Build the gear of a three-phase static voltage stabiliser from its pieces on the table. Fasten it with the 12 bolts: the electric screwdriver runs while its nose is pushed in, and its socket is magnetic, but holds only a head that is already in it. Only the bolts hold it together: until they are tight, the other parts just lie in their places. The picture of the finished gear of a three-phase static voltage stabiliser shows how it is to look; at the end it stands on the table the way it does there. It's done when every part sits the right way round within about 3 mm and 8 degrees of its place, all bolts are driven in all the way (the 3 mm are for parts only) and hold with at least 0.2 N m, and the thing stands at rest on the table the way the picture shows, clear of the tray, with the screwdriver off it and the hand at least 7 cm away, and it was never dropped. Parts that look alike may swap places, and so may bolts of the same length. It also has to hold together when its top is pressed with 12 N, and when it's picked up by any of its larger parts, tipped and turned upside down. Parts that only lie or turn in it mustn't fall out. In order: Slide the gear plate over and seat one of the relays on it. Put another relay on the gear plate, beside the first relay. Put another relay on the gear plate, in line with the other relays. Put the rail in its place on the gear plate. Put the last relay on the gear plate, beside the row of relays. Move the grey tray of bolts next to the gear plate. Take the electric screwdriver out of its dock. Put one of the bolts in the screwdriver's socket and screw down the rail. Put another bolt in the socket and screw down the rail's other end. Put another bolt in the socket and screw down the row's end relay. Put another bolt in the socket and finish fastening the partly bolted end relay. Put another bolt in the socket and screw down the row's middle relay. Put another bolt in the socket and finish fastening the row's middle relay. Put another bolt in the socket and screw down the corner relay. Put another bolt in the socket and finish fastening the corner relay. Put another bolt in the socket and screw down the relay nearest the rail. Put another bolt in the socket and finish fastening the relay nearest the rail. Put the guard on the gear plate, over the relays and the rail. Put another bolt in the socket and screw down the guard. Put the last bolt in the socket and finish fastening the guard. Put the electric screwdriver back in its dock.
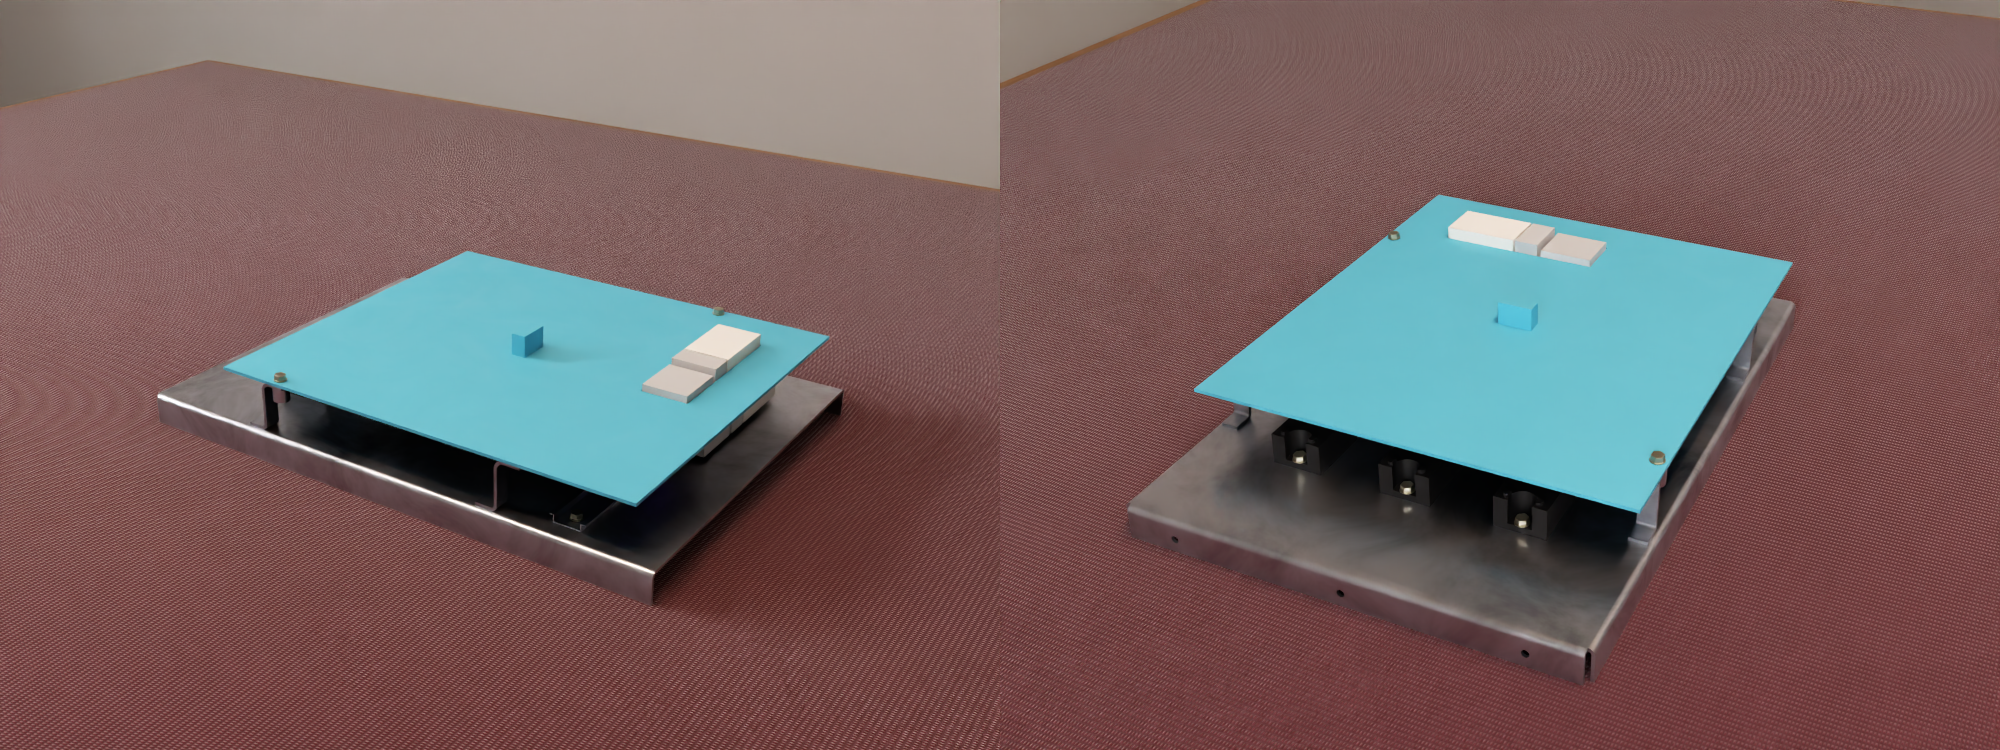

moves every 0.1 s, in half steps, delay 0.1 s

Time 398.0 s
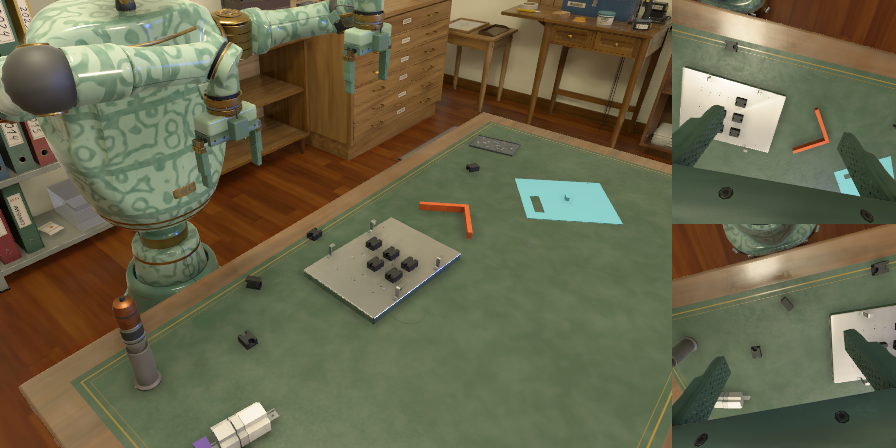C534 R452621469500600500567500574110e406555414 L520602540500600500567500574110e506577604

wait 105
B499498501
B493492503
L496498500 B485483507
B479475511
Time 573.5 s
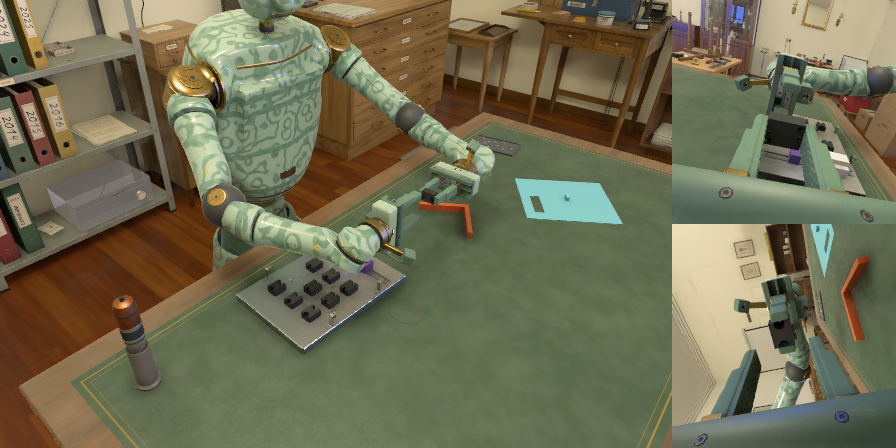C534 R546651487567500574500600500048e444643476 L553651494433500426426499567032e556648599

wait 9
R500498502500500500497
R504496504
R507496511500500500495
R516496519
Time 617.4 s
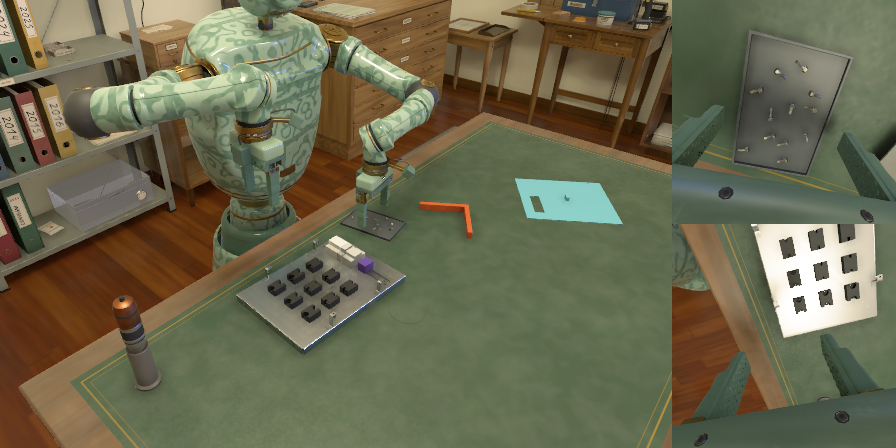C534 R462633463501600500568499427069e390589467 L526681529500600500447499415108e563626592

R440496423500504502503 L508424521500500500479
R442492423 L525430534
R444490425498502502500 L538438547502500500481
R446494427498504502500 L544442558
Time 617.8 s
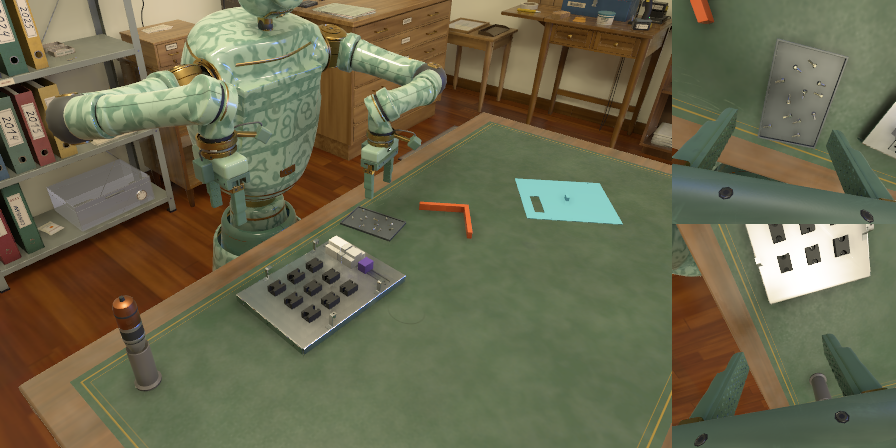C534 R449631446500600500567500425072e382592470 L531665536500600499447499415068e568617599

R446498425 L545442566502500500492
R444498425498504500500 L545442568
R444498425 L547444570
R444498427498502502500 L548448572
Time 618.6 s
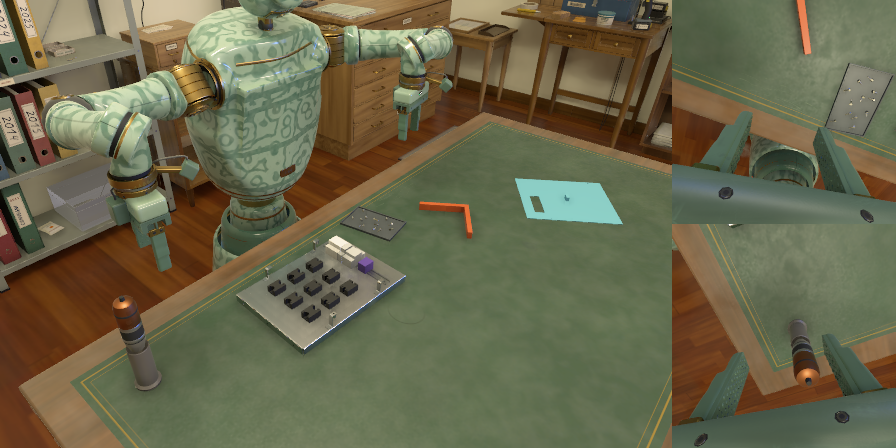C534 R423631413500600500563500422072e381593470 L552641565500600499447499415060e575600633

R453496438 L536450553
R465498455 L527466538
R480500472 L516480521
R493500487 L507490509
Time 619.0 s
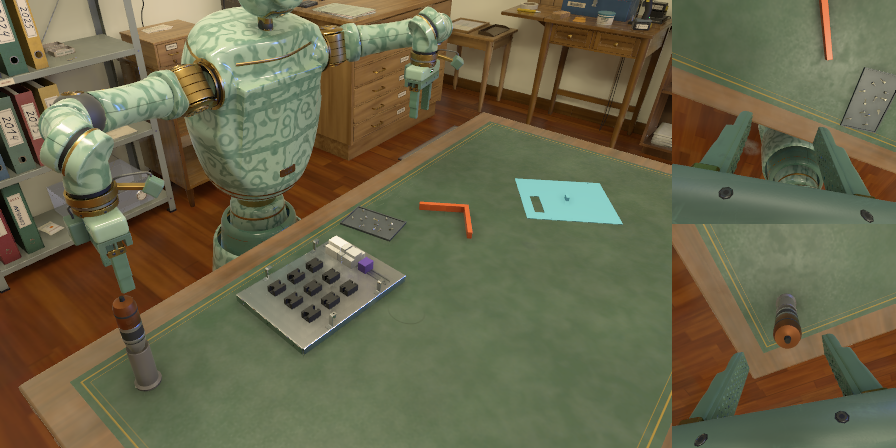C534 R415631403500600500562500421072e386591468 L558633574500600499447499415060e574596643

hold
L500500502
hold
hold
hold
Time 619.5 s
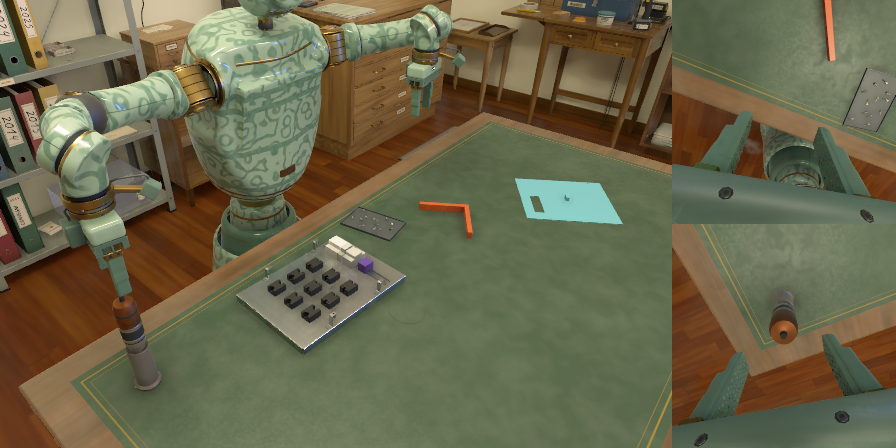C534 R415631403500600500562500421072e386591468 L559632574500600500447500415060e574596643

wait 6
R498506500
R498514500
R500526502
R500538504500500500503
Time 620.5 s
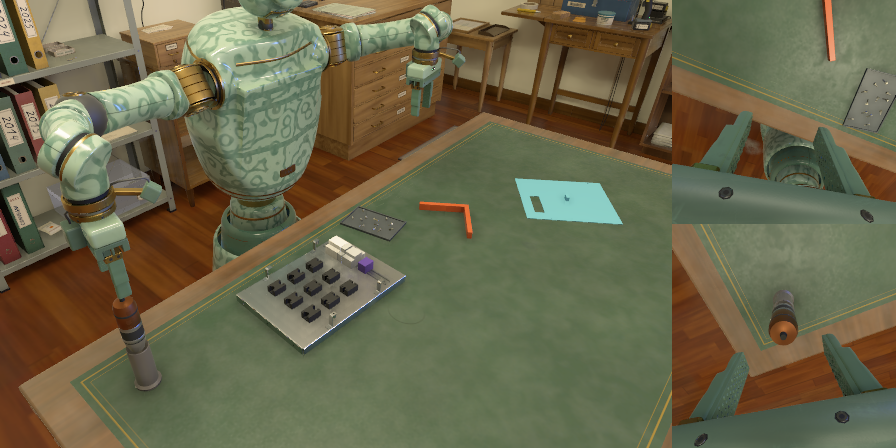C534 R415633403500600500562500421072e386592468 L559632574500600500447500415060e574596643

R498548502
R496556500500500498491
R498562500
R500564498500500500491
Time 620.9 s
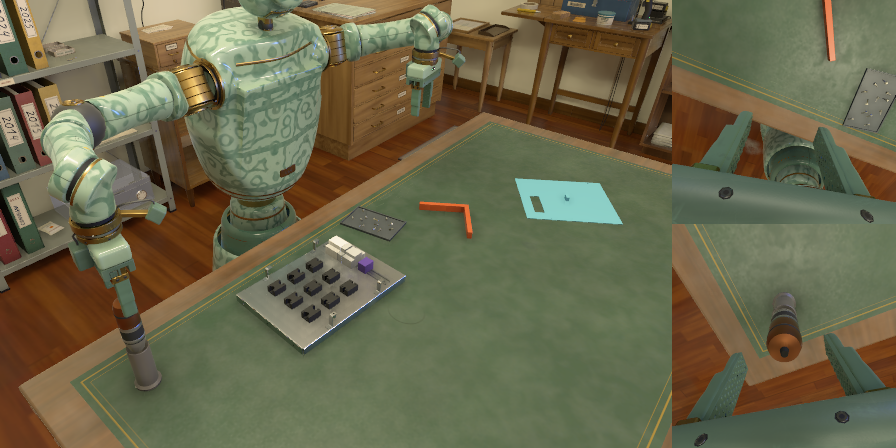C534 R415645403500600500562500421066e384597468 L559632574500600500447500415060e574596643

R500560498
R500556500
R500544502
R500530502
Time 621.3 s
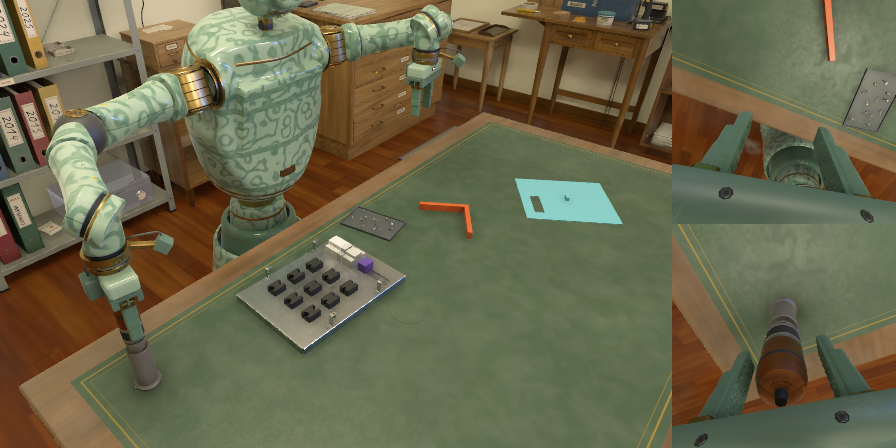C534 R415659402499600500562501421061e384601468 L559632574500600500447500415060e574596643

R500514502
R498504500500500500503
hold
hold
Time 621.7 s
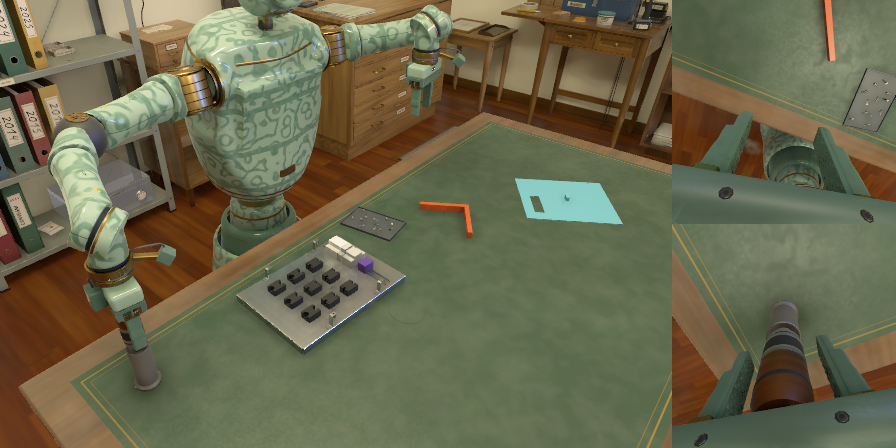C534 R415662403500600500562500421064e384601468 L559632574500600500447500415060e574596643

R500500502500500500460
R500500502500500500460
R500500500500500500460
R500500500500500500490
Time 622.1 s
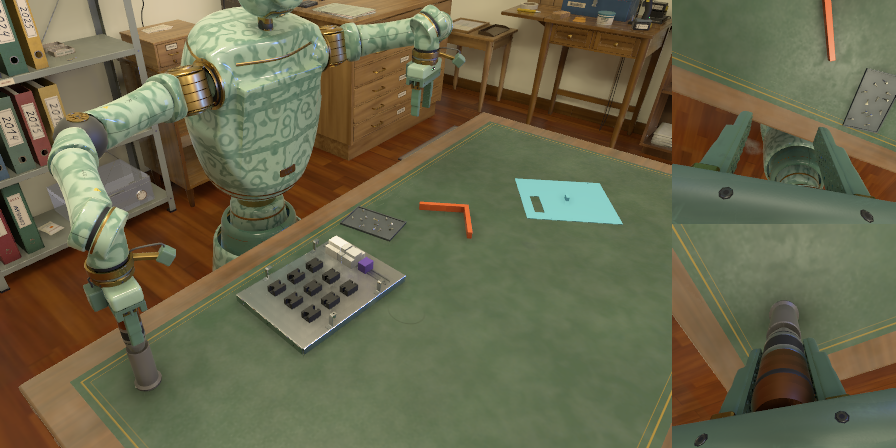C534 R415662403500600500562500421038e384601468 L559632574500600500447500415060e574596643

R500500500500500498490
R500500500500500498490
hold
hold
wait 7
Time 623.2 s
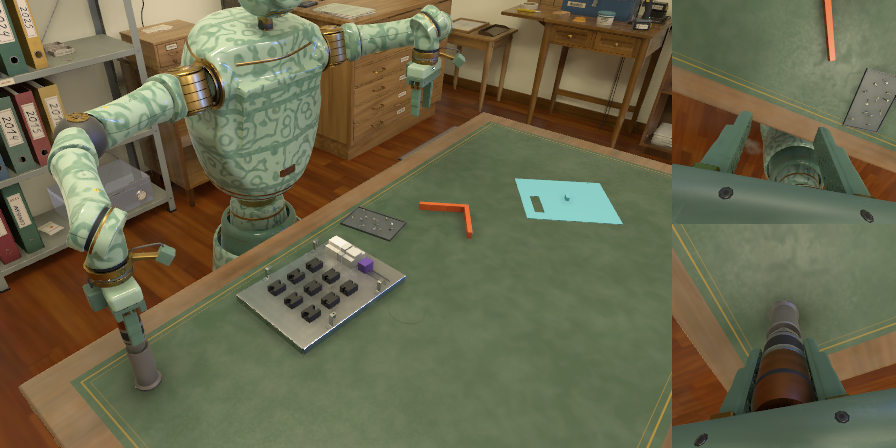C534 R415662403500600500562500421038e384601468 L559632574500600500447500415060e574596643

R500498500
R500492500
R500484500498500500500
R500464502
R498446506e496480504
R498436502 Le502504498
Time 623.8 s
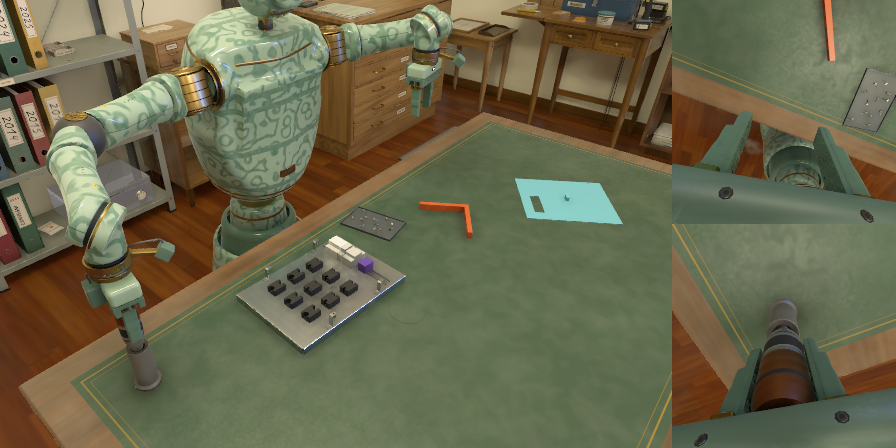C534 R415657403500600500562500421038e383599468 L559632574500600500447500415060e573595643

R496434498e508476499
R500434496 Le502506498
R502426500e514464499
R500432504 Le502506498
